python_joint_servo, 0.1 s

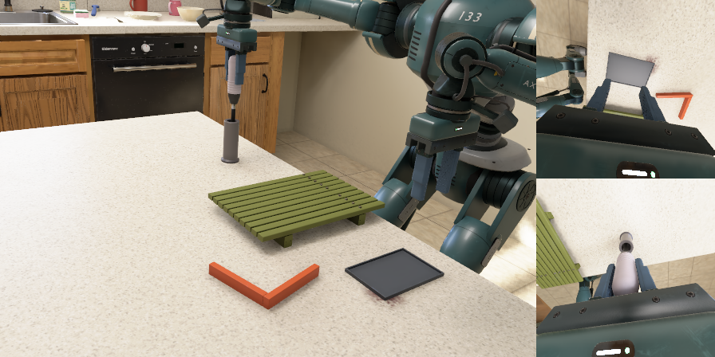R joints 103 57 -96 96 98 -94 37, 479 -306 218, 0 0 -100, 3 -100 0, 34. L joints 70 57 -60 101 81 -105 132, 460 304 172, 0 0 -100, 100 3 0, 50. Torso joints 345. Base. Camera 1098 768 485, -52 -76 -39, -84 54 7
right.servo_j([1.797, 0.993, -1.670, 1.668, 1.703, -1.648, 0.644])
right.gripper.move(0.034)
left.servo_j([1.216, 0.988, -1.039, 1.769, 1.422, -1.832, 2.308])
left.gripper.move(0.050)
torso.move(0.345)
base.move(0.000, 0.000, 0.000)

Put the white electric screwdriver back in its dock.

right.servo_j([1.755, 1.001, -1.705, 1.682, 1.675, -1.581, 0.646])
right.gripper.move(0.000)
left.servo_j([1.213, 0.989, -1.040, 1.771, 1.420, -1.827, 2.308])
torso.move(0.347)
